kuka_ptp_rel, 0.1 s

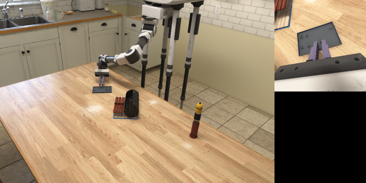R joints -31 75 119 115 150 113 -139, 686 -57 32, 53 59 -61, 75 -67 0, 11. Torso joints 685. Base. Camera 1571 1298 891, -60 -63 -50, -74 67 4

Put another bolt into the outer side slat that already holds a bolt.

PTP_REL {A1 0.66, A2 0.74, A3 0.70, A4 -1.26, A5 -1.39, A6 -1.10, A7 -1.25}
SET_torso({t1 1.9})
